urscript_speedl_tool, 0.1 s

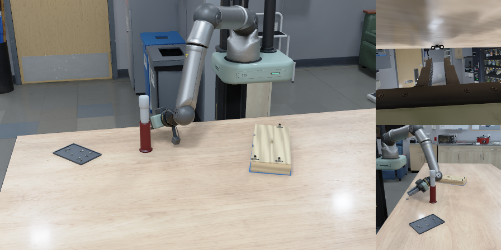R -147 731 1735, -60 42 68, -75 0 -66, 20. Base. Camera 771, 0 39 92, 100 0 0

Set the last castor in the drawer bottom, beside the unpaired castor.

speedl(in_tool([0.032, 0.001, 0.049, 0.00, 0.00, 0.00]), a=5)
rq_move(222)
set_base([0.000, 0.000, 0.00])
